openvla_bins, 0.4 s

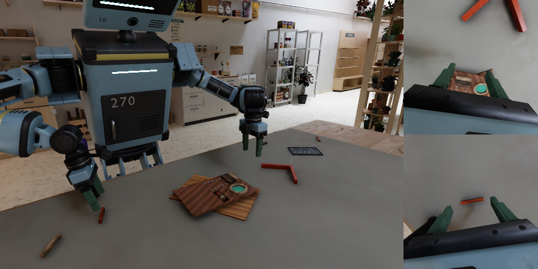R -325 199 709, 25 90 37, 27 30 -91, 84. L 200 63 904, 3 95 31, 48 26 -84, 67. Base. Camera 472, -3 -95 -31

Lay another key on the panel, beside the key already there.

132 136 132 105 104 203 195 128 128 128 128 128 128 154 128 128 128
